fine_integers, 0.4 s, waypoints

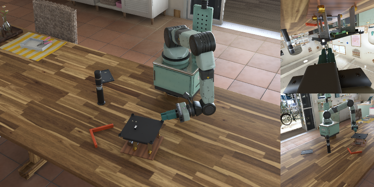R 394 118 146, 63 -76 -18, 77 64 0, 6. Camera 1577 808 1263, -67 -47 -58, -55 83 -4
39412,11841,14623,7673,16230,-6376,618

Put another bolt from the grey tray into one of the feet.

39065,11538,13742,7684,16226,-6391,0
